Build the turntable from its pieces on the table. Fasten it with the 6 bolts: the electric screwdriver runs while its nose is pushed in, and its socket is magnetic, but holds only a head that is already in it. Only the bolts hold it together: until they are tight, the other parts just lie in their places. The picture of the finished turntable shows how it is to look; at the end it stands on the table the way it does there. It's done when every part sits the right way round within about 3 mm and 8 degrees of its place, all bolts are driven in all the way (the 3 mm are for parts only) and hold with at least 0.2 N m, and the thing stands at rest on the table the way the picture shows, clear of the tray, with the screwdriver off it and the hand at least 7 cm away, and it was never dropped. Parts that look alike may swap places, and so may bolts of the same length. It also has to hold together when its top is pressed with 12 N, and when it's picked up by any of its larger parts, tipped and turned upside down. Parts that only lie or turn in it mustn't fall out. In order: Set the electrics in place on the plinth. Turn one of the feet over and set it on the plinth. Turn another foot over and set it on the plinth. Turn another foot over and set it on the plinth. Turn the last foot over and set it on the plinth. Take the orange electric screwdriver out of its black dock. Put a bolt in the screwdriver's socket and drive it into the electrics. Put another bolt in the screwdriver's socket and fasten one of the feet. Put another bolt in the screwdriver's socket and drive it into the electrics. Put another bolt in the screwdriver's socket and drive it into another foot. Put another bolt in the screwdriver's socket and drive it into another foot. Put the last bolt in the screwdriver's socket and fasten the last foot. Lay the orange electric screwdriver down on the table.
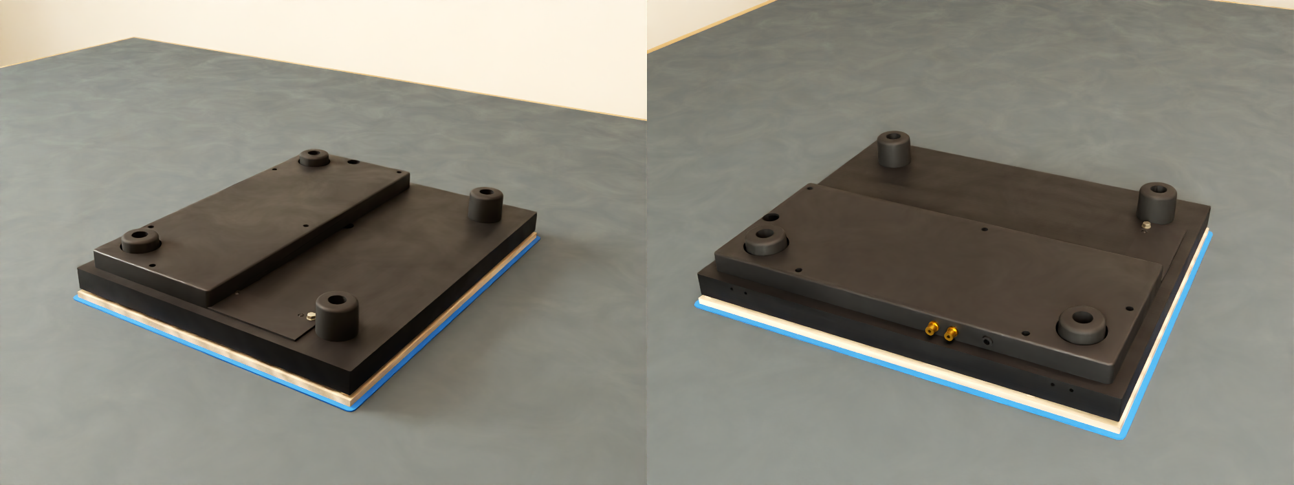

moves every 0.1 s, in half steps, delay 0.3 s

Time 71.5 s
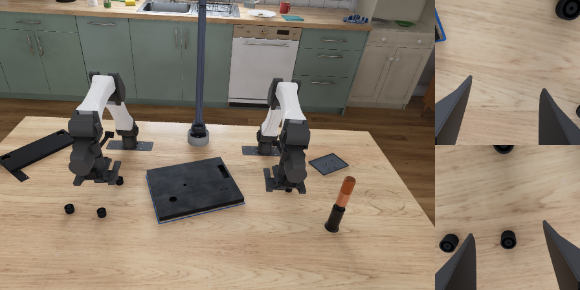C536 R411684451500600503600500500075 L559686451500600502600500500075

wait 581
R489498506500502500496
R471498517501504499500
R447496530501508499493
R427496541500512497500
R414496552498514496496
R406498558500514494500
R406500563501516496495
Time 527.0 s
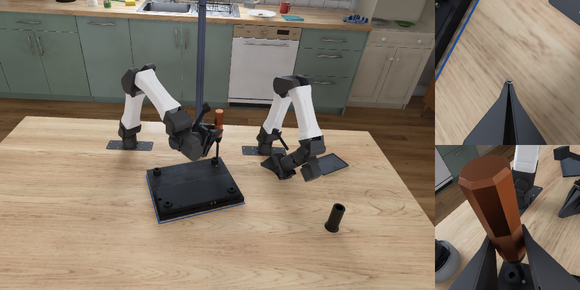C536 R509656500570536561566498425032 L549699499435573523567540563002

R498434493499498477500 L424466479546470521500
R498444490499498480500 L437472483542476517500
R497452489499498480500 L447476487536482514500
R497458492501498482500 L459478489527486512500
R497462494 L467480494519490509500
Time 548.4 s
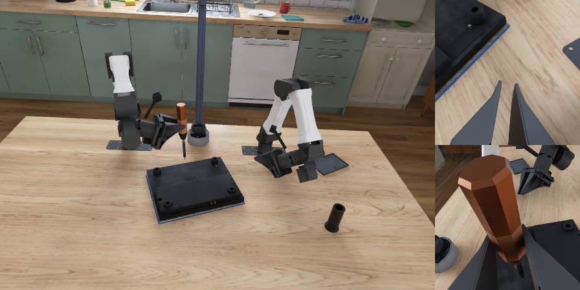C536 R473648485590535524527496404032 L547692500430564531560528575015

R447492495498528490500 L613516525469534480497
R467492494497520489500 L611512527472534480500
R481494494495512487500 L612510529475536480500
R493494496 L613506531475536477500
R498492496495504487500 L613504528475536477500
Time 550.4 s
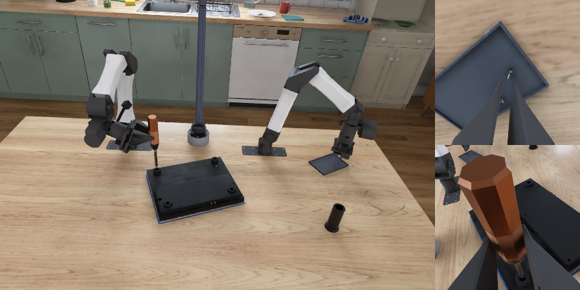C536 R450659483592539491490501400032 L639703522503600502594498466013

L497506500
hold
hold
hold
hold
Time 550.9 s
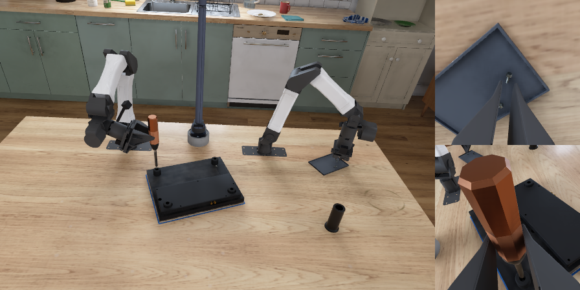C536 R450659483592539491490501400032 L639705522503600502594498466013

hold
hold
hold
hold
hold
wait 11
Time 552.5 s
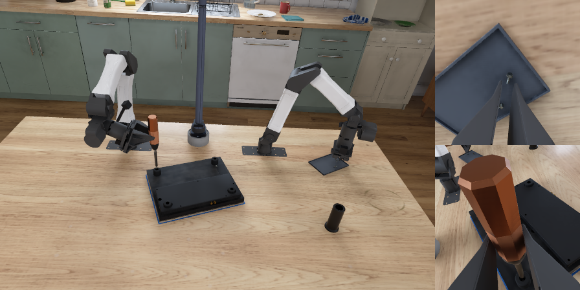C536 R450659483592539491490501400032 L639705522503600502594498466013

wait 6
R504478498498498487500
R506482500
R503486497
R503486497
R503488497
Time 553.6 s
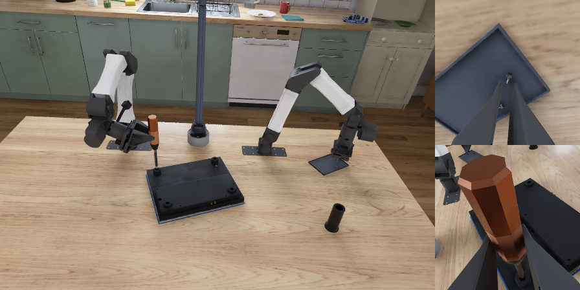C536 R450660483592539492491501400032 L639705522503600502594498466013

R501486499
R504486498
R503484497
R501482496
hold
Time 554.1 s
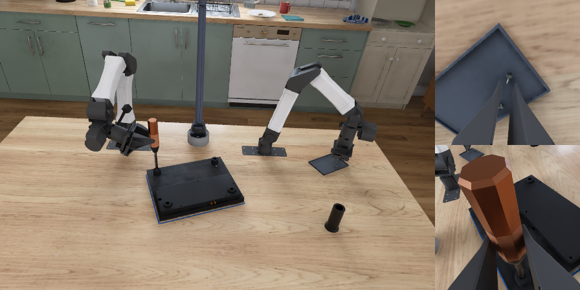C536 R450663483592539492491502400032 L639705522503600502594498466013

hold
hold
R503476497
hold
hold
hold
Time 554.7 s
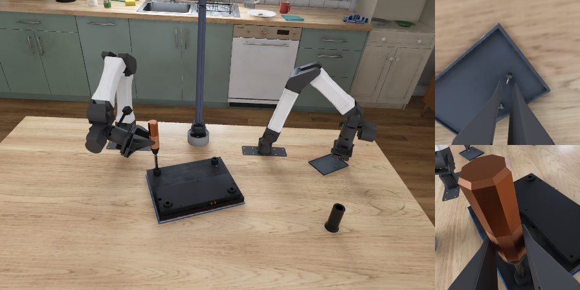C536 R450664483592539493492501400032 L639705522503600502594498466013

hold
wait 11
R503474497495500487500
R504476498
R504478498497500489500
R504480498
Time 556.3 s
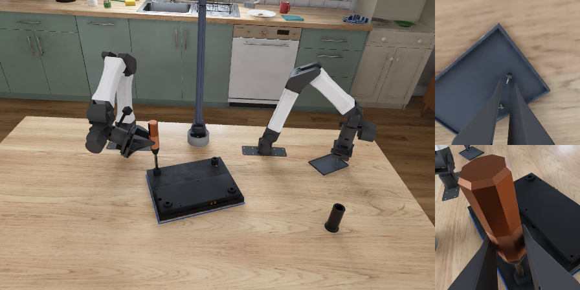C536 R450665483592539493492501400032 L639705522503600502594498466013

R504480498
R503480497497500486500
hold
hold
hold
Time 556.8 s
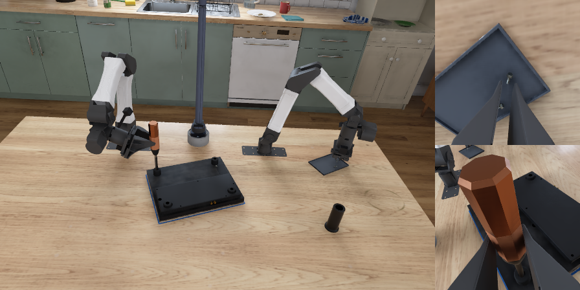C536 R450666483592540493492501400032 L639705522503600502594498466013

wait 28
R503474497
R506476497498500487500
R507478498
R503478497
R503482497497500489500
R503488500498498493500
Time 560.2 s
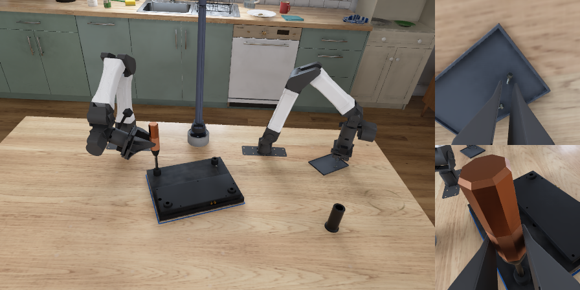C536 R450667483592539495493501400032 L639705522503600502594498466013

R500496500500500497500
R500510503502500504500
R499526504505498510500
R495544509506496517500
R492558512508496524500
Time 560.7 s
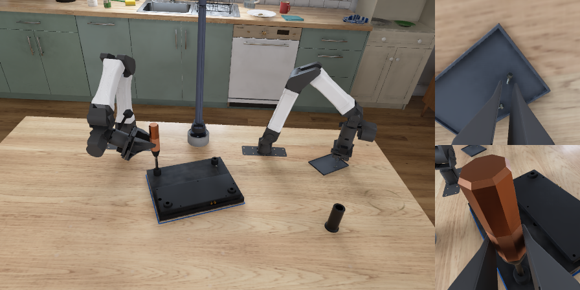C536 R450668483592540495494501400032 L639705522503600502594498466013

R488568516510496531500
R487574518510494534500
R487574518
hold
hold
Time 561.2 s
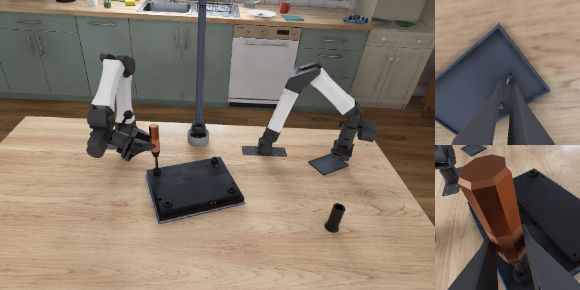C536 R450669483591541495494501400032 L639705522503600502594498466013

R488570516
hold
hold
hold
hold
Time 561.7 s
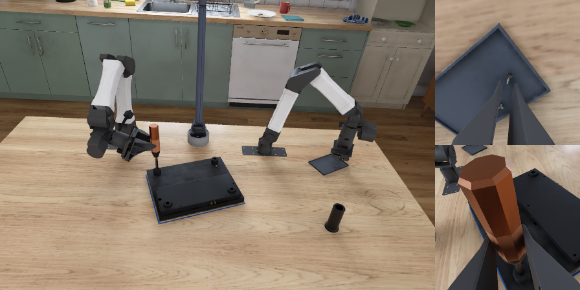C536 R450669484591541495495500400032 L639705522503600502594498466013

hold
R486572515
hold
R488572516
hold
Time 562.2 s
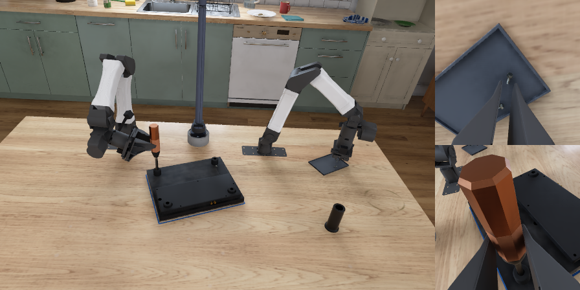C536 R450669484591541495495500400032 L639705522503600502594498466013

hold
hold
hold
hold
L500506500
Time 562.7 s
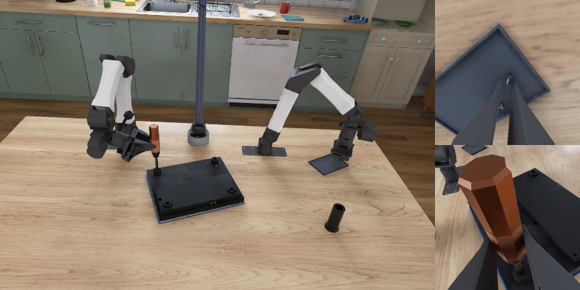C536 R450670484591541495495501400032 L639705522503600502594498466013

R486572515511496535500 L499510499
L499514499
R485574516 L497514500
L497512497
R487574518511494535500 L499510501
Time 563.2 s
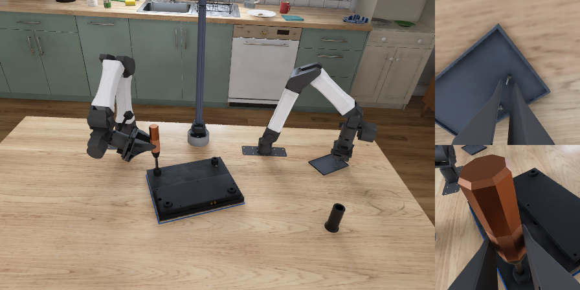C536 R450670484591541495495501400032 L639706522503600502594498466013

L500508500
L497508497
L497508500
hold
hold
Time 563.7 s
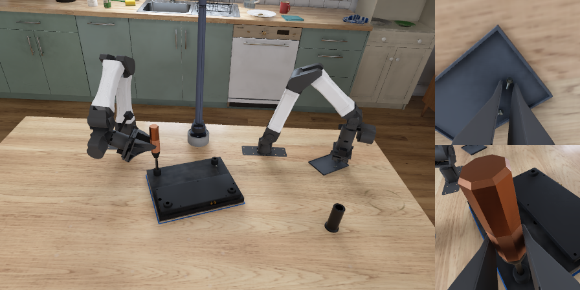C536 R450670484591541495494501400032 L639708522503600502594498466013

L499504499500500500487
L499504499
R486576515
L497504500499498501500
hold
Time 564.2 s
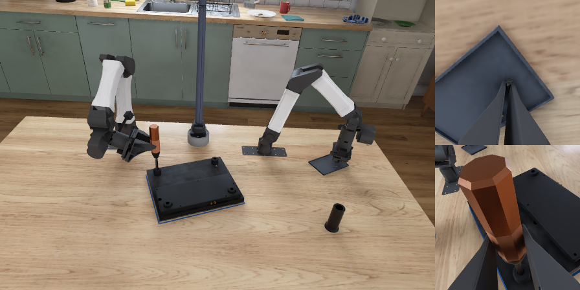C536 R450670484591541495494501400032 L639708522503600502594497466002

hold
R485574516
R485574516511494535500
hold
hold
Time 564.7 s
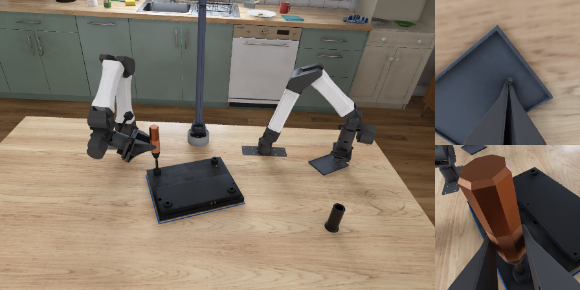C536 R450670484591541495495501400032 L639708522504600502594497466001

hold
R487576518
hold
R485576516
hold
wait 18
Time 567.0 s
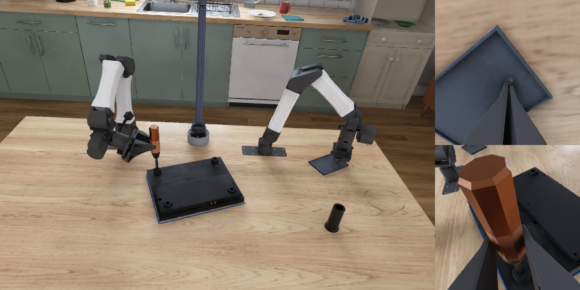C536 R450670484591541496495501400032 L639708522504600502594497466002

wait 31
R486570515510494534500 L497500500
R492546512508496524500 L497480500
R496520507506498511500 L493462496500498500500
R497502503503500503500 L467460483503490503500
R501490501500500497500 L434472474507482510500
R504478498498500493500 L410486468511476515500
R503466497497502489500 L397494473513472515500
R503460494 L389500476516468515500
R504456496498502487500 L387502478518468516500
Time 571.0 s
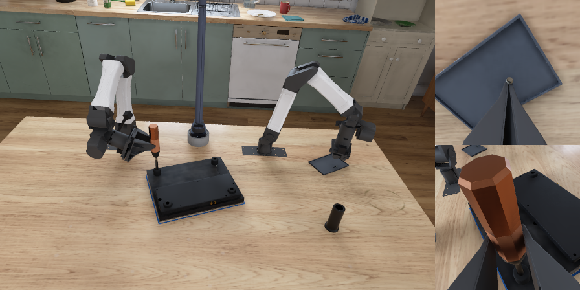C536 R450669484592539495494501400032 L632702519499600504596502472002

R501450496497504486500 L386506482520468516500
R504446498495504487500 L385508486522468518500
R504448498 L385510486524468522500
R501452496497504486500 L385508483524466525500
R504456496 L386508482525464526500
